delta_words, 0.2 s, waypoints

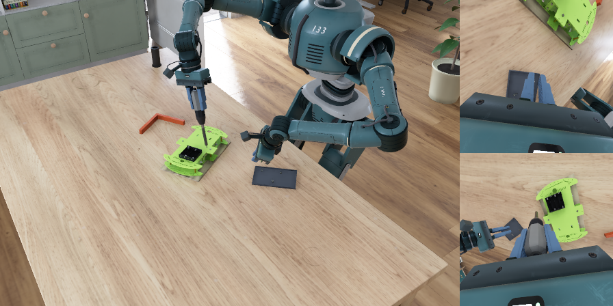R -103 770 1245, 16 96 -22, -79 26 56, 31. L 85 920 1167, -30 85 44, 21 -39 90, 10. Base. Camera 1017, 0 61 79, 100 0 0

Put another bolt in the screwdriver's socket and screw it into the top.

R left 30 down 1 near 4 tipaway 4 cw 6 tipleft 2 close 31 L right 9 down 7 ccw 15 tipright 10 B500500500
